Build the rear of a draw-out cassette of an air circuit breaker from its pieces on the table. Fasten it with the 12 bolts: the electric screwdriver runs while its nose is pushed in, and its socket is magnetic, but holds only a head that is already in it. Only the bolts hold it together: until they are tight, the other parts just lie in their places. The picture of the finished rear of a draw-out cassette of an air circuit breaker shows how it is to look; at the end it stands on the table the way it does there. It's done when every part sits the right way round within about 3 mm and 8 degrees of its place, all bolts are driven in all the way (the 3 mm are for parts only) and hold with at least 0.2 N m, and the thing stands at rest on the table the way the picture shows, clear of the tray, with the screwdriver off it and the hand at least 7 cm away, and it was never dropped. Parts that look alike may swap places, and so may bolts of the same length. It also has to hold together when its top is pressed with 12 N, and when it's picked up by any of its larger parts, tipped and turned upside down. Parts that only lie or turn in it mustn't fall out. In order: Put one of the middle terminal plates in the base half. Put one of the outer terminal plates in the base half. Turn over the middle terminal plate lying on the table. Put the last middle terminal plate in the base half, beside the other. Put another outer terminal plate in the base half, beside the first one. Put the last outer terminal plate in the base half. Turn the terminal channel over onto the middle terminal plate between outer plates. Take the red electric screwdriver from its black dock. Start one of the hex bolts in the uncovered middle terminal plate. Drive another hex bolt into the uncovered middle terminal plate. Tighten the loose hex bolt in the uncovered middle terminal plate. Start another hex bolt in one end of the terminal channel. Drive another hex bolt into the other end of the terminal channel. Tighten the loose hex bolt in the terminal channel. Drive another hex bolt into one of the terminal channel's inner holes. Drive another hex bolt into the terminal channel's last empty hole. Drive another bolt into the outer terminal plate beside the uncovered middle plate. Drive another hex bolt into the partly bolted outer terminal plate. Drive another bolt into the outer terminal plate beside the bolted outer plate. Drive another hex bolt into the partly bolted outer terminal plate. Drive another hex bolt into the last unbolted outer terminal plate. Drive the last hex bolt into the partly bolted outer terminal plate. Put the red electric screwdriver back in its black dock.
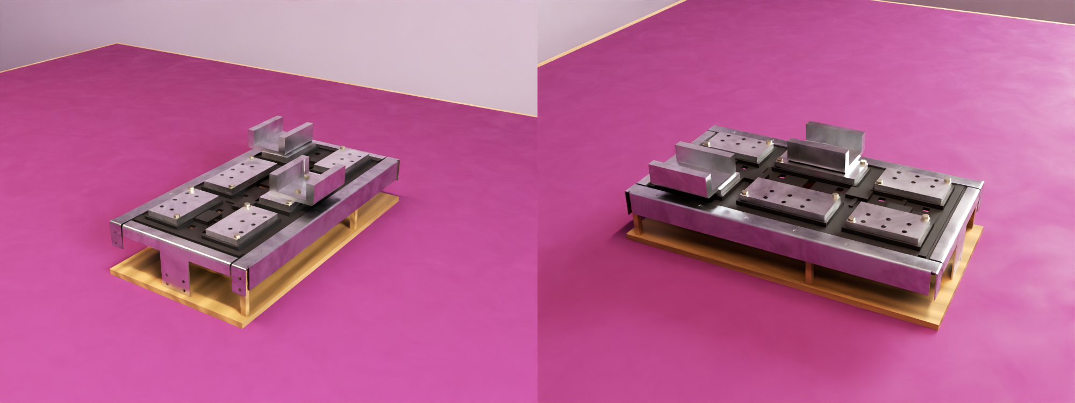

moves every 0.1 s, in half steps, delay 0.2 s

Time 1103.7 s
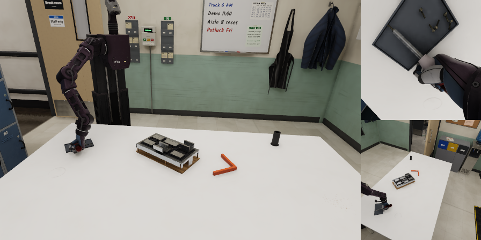C524 R352669500428544446542589515000t530553586i516529560m505527560r492524557l482524556e346575545

R500498502493504512500
R499498502494502508500
R499496504493502506500i501510486r499512489
R497498505493502504500
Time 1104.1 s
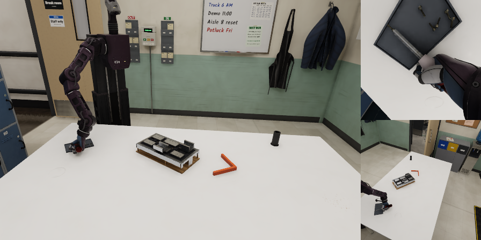C524 R352669500423536447535593512000t530553586i516529560m505527560r492524556l482524556e349577545

R500500502
R500500500496500501500
R500496500493502506500
R500496500490504511500
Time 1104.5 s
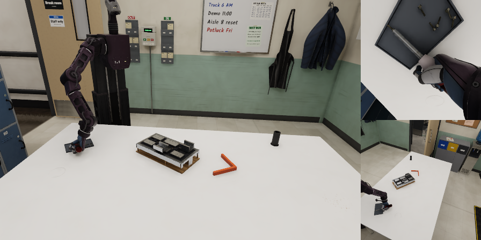C524 R351668500422533447533594510000t530553586i516529560m505527560r493524557l482524556e351578545

R500496502488504511500
R499498504491502506500i502510486l499511480
R499498504493502504500
R497500505493502504500
